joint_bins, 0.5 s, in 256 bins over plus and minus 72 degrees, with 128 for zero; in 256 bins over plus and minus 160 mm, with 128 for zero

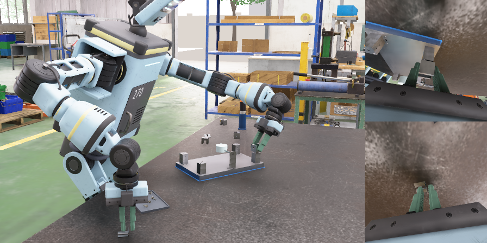R joints 89 98 -102 104 -96 54 -107, 285 -580 26, 0 0 -100, 91 42 0, 14. L joints 92 11 -73 40 100 -93 -108, 566 87 84, -40 -41 -82, 72 -70 0, 31. Torso joints 441. Base. Camera 713 -1531 558, -27 94 -22, 96 27 0

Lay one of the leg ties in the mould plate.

127 126 127 126 128 126 129 0 128 128 128 127 128 128 127 48 128 128 128 128
